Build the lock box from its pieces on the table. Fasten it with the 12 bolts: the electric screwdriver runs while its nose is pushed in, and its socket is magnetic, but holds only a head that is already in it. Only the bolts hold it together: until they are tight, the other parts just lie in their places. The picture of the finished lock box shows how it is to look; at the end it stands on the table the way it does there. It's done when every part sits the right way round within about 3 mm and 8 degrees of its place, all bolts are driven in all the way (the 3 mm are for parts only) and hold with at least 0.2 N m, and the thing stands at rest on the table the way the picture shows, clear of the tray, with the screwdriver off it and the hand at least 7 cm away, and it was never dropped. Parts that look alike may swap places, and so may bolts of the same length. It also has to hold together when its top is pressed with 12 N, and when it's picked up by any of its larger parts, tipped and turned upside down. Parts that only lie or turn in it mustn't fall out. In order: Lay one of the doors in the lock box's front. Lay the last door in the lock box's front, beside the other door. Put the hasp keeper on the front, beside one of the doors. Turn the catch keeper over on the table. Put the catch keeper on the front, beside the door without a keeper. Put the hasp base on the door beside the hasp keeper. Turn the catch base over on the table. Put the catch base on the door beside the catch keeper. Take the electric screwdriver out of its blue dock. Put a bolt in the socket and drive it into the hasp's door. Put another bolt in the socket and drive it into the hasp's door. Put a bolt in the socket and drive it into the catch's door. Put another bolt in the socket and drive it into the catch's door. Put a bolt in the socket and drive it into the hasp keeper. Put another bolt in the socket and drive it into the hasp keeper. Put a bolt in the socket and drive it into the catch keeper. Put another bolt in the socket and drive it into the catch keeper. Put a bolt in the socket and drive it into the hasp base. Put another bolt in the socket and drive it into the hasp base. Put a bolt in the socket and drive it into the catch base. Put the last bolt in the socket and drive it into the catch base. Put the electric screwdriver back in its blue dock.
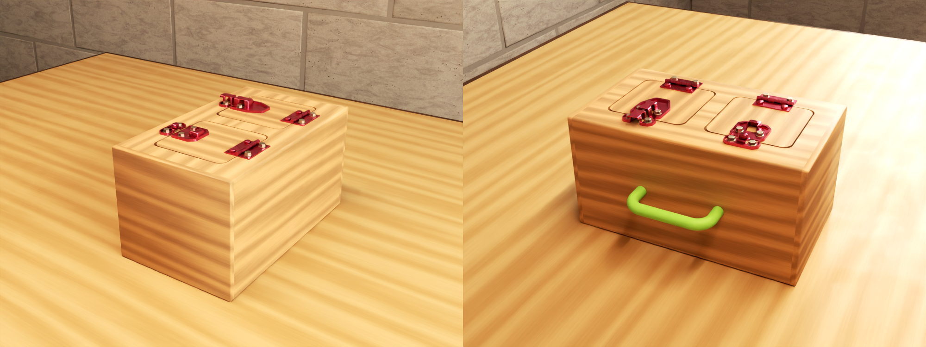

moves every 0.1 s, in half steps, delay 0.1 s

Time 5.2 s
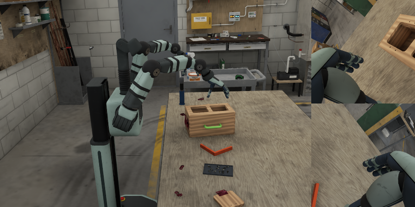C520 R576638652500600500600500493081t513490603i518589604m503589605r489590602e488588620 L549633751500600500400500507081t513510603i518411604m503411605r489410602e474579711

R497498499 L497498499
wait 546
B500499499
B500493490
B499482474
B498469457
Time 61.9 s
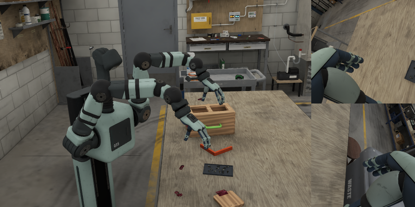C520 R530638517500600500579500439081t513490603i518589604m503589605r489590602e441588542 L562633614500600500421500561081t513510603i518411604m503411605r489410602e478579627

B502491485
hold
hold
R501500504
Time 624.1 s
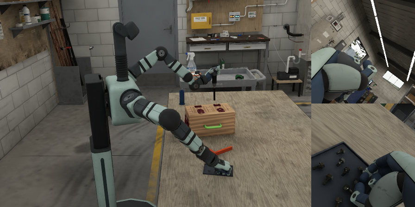C520 R573720588509595529600493494000t515532590i516548592m505536562r492534556e506624545 L597621729587469462470527409000t533447586i517469567m505473563r493476558e500590728

R494504500t500503501
Rt500498501i500499500
Rt500501499i500497498r500500499
Rt500502498i501496497m500500498r500500498
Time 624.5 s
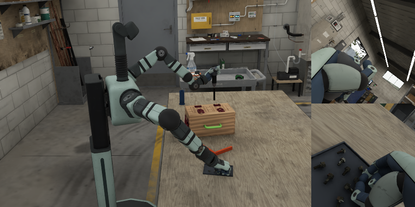C520 R573720588509595529600492494000t515534590i515546592m505536562r492534556e506624545 L597621729587469462470527408000t533447586i517469567m505473563r493476558e500590728

Rr500500497
Rt500503499i501496498m500500497
Ri501495498m500500497r500500498
Rt501504499r500500498
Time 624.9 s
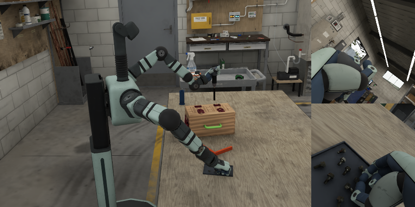C520 R573720588509595529600493494000t515534589i516545591m505536559r492534553e506624545 L597621729587469462470527409000t533447586i517469567m505473563r493476558e500590728

Rt501505498i501494497m500500497r500500498
R496500501r500500498
R496498501t501506497i501493496m500500497r500500498
R496494501r500500498
R494490502m500501498r500501498 Lm500489480
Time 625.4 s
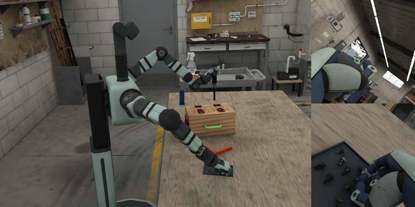C520 R573720588509595529600493494000t515534589i516545592m505536555r492534550e506624545 L597621729587469462470527409000t533447586i517469567m505473563r493476558e500590728

R496484501 Lr502487483
R498482501m500501499r500501499
R498486501m500501499r500501499
R498490501
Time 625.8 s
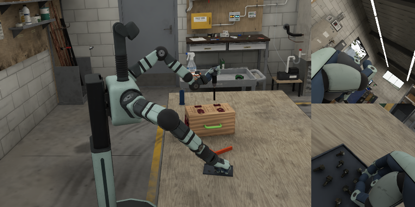C520 R573718588509595529600493494000t515534589i516545592m505537554r492535548e504623544 L597621729587469462470527409000t533447586i517469567m504473563r493476558e500590728

Rr500501499
hold
Lr501487483
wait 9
Lm501489481
hold
hold
hold
hold
Lr500487483
hold
hold
hold
hold
hold
hold
hold
hold
Lm500489480
hold
hold
hold
hold
hold
hold
Lr501487484
hold
hold
hold
hold
Lt497490494
Rt500506497 Lm501489480
hold
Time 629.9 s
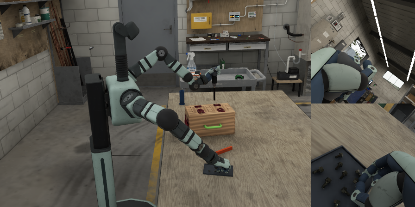C520 R573717588509595529600493494000t515534589i516545592m505538553r492536547e504623544 L597621729587469462470527409000t533447586i517469567m504473563r493476558e500590728

hold
hold
Lt496489494
hold
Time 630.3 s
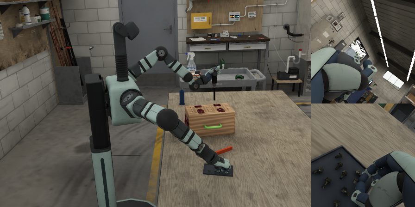C520 R573717588509595529600493494000t514534589i516545592m505538553r492536547e504623544 L597621729587469462470527409000t533447586i517469567m505473563r493476558e500590728

hold
hold
Lt495489493
hold
hold
hold
hold
hold
hold
Rt501506497
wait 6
R496496501 L496494501
R497492503 L496490501
R501486508506500500500 L495484497
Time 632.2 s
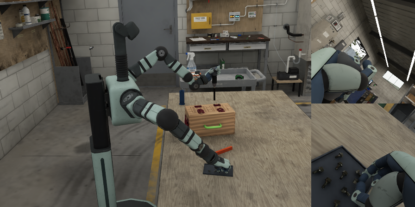C520 R573717588509595529600493494000t514534589i516545592m505538553r492536547e504623544 L597620729587469462470527409000t533447586i517469567m505473563r493476558e500590728

R509476520515498499500 L492476490
R520466533527498499500 L487470479
R532456551540496499500 L482466464r502487483
R538452563551496500500 L477464449
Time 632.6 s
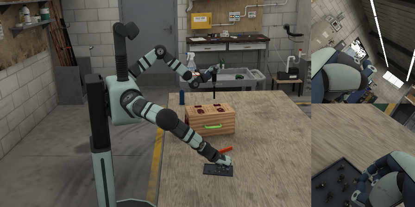C520 R575712593509592539600493494000t514534589i516545592m505538553r492536547e504623544 L596616726587469462470527408000t533447586i517469567m505473563r493476558e498587728

R543448572556496498500 L475464437
R545448578561496499500 L472462429r501487483
R544450582561496499500 L469462426
R543452583561496499500t502506497 L469462426
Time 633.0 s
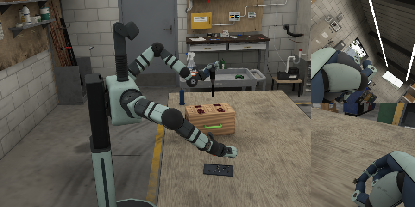C520 R585701608508569572600495495000t514534589i516545592m505538553r492536547e510625548 L591609713587469462470527408000t533447586i517469567m505473563r493476558e495585732

R541452583561496499500 L471462427500502500500m500489481
R532452584561496499500 L478462429
R520452584563498498500 L490462434
R505450585561498499500 L505462433
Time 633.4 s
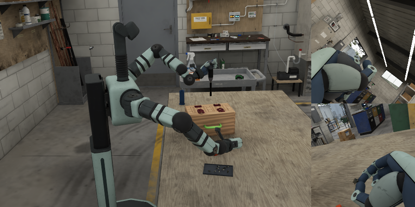C520 R595689629505526596600496496000t515534589i516545592m505538553r492536547e522637560 L586601696587469462470526408000t533447586i517469567m504473563r493476558e497590737

R491448587555498501500 L520460434
R482446590547498501500 L528458434
R478446592534500501500 L533460434
R476444592523500501500 L532462439
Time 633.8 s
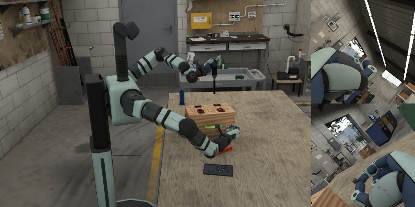C520 R593677648503489599600498497000t515534589i516545592m505538553r492536547e527645569 L591593682587469462470527408000t533447586i517469567m504473563r493476558e502593728

R474442593e519494532 L529466448
R475444589503498501500 L522472459
R478452579 L514482472
R482460565 L505488484
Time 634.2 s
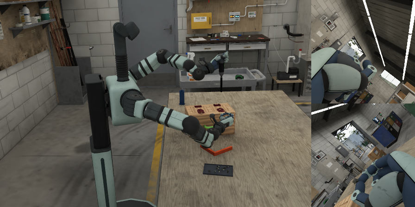C520 R589665666502481598600499497000t515534590i516545592m505538553r492536547e531642576 L598587671587469462470527409000t533447586i517469567m504473563r493476558e504594717

R486472545500500500500
R490484527 L496496499
R496492512 Lr500487483
R497496503
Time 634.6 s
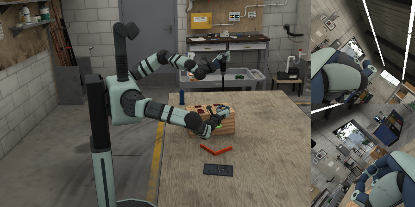C520 R587661675503481598600500497000t515534590i516545592m505538553r492536547e532641578 L598586670587469462470527409000t533447586i517469567m504473563r493476558e504594716

hold
hold
hold
hold
hold
hold
hold
Lm501489481
hold
hold
hold
hold
hold
hold
hold
hold
Lr501487483
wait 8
L497500503
R496498501501502502500 L495508504500496500500
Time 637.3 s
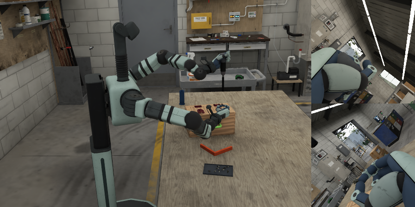C520 R587661675503481598600500497000t515534590i516545592m505538553r492536547e533641579 L598586669587469462470527409000t533447586i517469567m505473563r493476557e504594716

R496498501503504503500 L493518504500492500500
R496498501506508504500 L494532506500488500500
R496498501508510506500 L495544510500486500500
R495498504511512507500 L495552510500484500500
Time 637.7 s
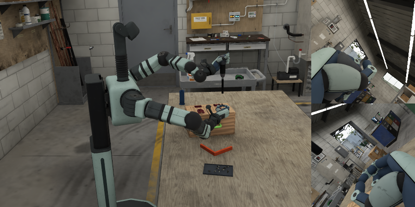C520 R587661675507478597600502493000t515534590i516545592m505538553r492536547e533642579 L598592670589469468476527407000t533447586i517469567m505473563r493476557e507599715

R495500504513514506500 L494550508501486502500r501487484
R495498504512514504500 L495538504500490500500
R495498504508510504500 L495524504500492500500
R494498502505508503500 L494514502
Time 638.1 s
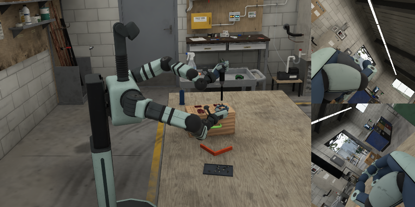C520 R587661675517471594598508484000t515534590i516545592m505538553r492536547e533646582 L598602672592469476484527405000t533447586i517469567m505473563r493476558e510605714

R494498502504504501500 L496506501
hold
hold
hold
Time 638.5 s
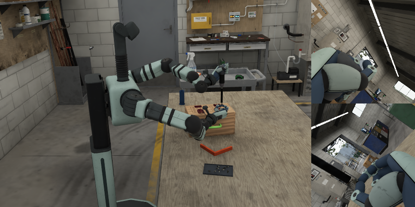C520 R587660675520469593598509482000t515534590i516545592m505538553r492536547e533647582 L598603672592469477485527405000t533447586i517469567m505473563r493476558e510606713

hold
hold
hold
Lm500489480
hold
hold
hold
hold
hold
hold
hold
hold
hold
hold
hold
hold
Lm501489481
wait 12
R496498501501500497500
R497496503508500493500
R497496505513500489500
R497496505515500487500
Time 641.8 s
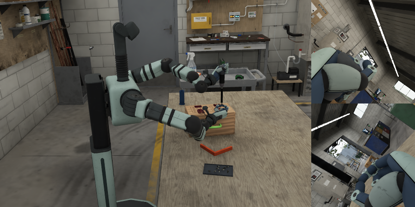C520 R587660675519464592598506482000t515534590i516545592m505538553r492536547e533650585 L598603672592469477485527405000t533447586i517469567m505473563r493476558e510606713

R497496503514500485500
R495496504514498485500
R495496504511498488500
R497494503506500494500
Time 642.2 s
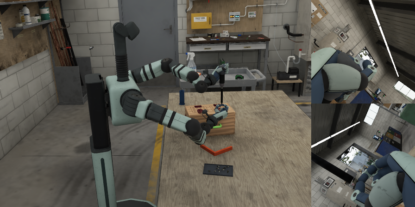C520 R587659676514455588599499483000t515534590i516545592m505538553r492536547e532654589 L598603672592469477485527405000t533447586i517469567m505473563r493476558e510606713

R499494503
R498494501
hold
R499496503
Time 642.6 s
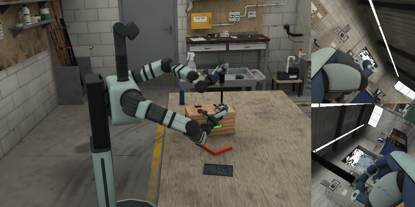C520 R587659676513452587599496483000t515534590i516545592m505538553r492536547e532656591 L598603672592469477485527405000t533447586i517469567m505473563r493476558e510606713

hold
hold
R499496503498500501500
hold
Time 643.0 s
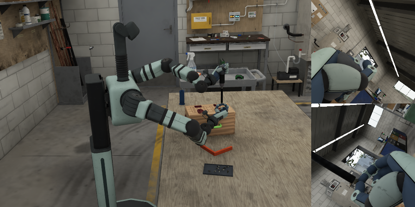C520 R587659676513452587599497483000t515534590i516545592m505538553r492536547e532655591 L598603672592469477485527405000t533447586i517469567m505473563r493476558e510606713

R499498503495500504500
R499498503492500509500
R496498501491500510500
R496496499487500511500
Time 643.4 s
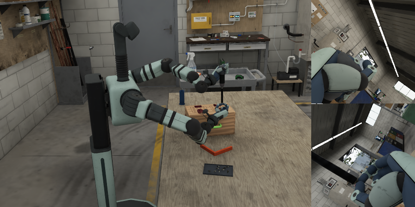C520 R588658677515455588599499483000t515534590i516545592m505538553r492536547e533653589 L598603672592469477485527405000t533447586i517469567m505473563r493476558e510606713

R496496499485500513500 L496496501499500503500
R495496497487500513500
R493498498489500510500
hold
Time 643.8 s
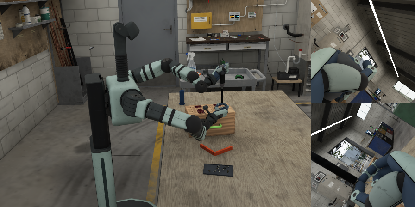C520 R588658676518465592598507483000t515534590i516545592m505538553r492536547e533647584 L598603672592469477485527405000t533447586i517469567m505473563r493476558e510606713

R496498499
Lm500489480
hold
hold
hold
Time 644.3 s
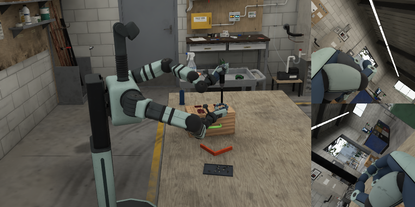C520 R587658676519468593598508483000t515534590i516545592m505538553r492536547e533646582 L598603672592469477485526405000t533447586i517469567m504473562r493476558e510606713

hold
hold
hold
hold
hold
hold
hold
hold
hold
hold
hold
Lr501487483
hold
Lm501489481
hold
hold
Rt500507496
hold
hold
hold
hold
hold
hold
hold
Rt501507496
hold
hold
hold
hold
hold
Lt496490494
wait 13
Lm500489480
hold
Rt502507496
Ri501494497
hold
hold
hold
hold
hold
hold
hold
hold
Lm501489481
hold
hold
hold
hold
hold
hold
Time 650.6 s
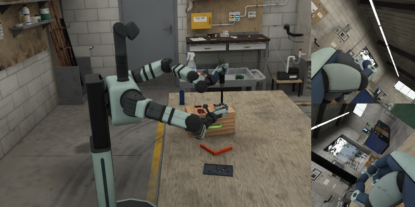C520 R587658676519468593598509483000t515534590i516545592m505538553r492536547e533646582 L598603672592469477485526405000t533447586i517469567m505473563r493476558e510606713

hold
hold
hold
hold
hold
hold
hold
hold
hold
hold
hold
Lm500489481
Li500495476
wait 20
Lm501489481
hold
hold
hold
hold
hold
hold
Rt501507496
hold
hold
Rt501504498i501497498
Rt500501500i500499500
Rt500499500i500501500
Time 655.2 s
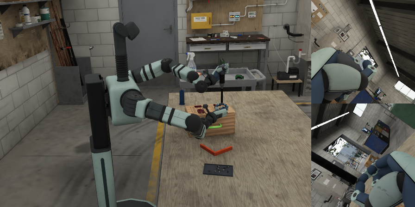C520 R587658676519468593598509483000t515534590i516545592m505538553r492536547e533646582 L598603672592469477485526405000t533447586i517469567m505473563r493476558e510606713

hold
Rt500498500i500502500
Rt500498500
Rt500495500i499505500m500500501r500500501
Rt500494500i499507500m500499504r500499504
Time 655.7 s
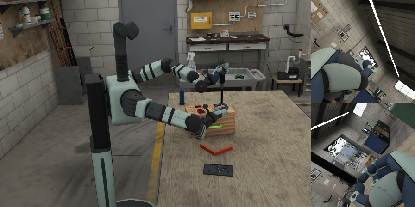C520 R587658676519468593598509483000t515531590i516547592m505538553r492536547e533646582 L598603672592469477485526405000t533447586i517469567m505473563r493476558e510606713

Rm500500505
Rm500500505r500499504 L496498501500500500500
Ri500501500m500500505r500499504
Rm500499504r500499504
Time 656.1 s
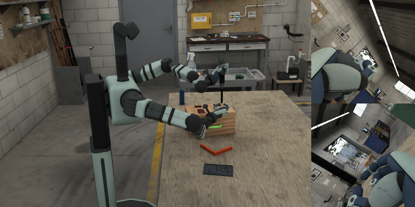C520 R587658676519468593598509483007t515526590i515553592m505538558r492535551e533646582 L598603672592469477485526405000t533447586i517469567m505473563r493476558e510606713

Rm500499503r500499503
hold
Rr500500501
R496500499 L496494501
R496504493 L495488504
R492508484 L489480506500502500500
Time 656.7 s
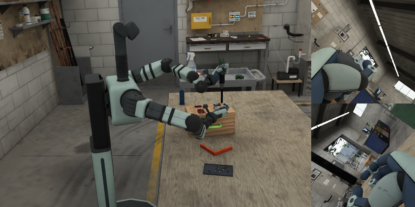C520 R587658676519468593598508483007t515526590i515553592m505536562r492534555e533646582 L598603672592469477485526405000t533447586i517469567m505473563r493476558e510606713

R490514472494500500500t500502501i500497500 L482472508500504500500
R489522460487500500500t500501500i500498499 L472464511500508500500
R487530443478500503500t501504499i501495498m500500499r500500498e477484444 L459454516500510500500m500489480
R485534429468498504500t500507497i501493496m500500497 L443448519501514502500
